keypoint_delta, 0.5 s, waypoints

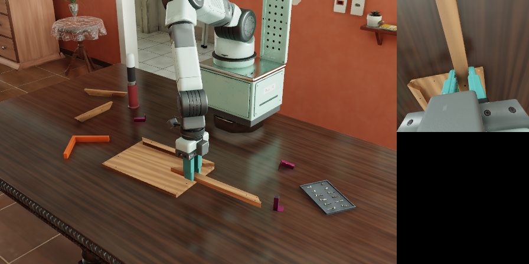R -21 744 1191, -1 100 0, -60 -1 -80, 23. Camera 815, 0 46 89, 100 0 0

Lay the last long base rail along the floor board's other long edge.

R317497592485500482513500518
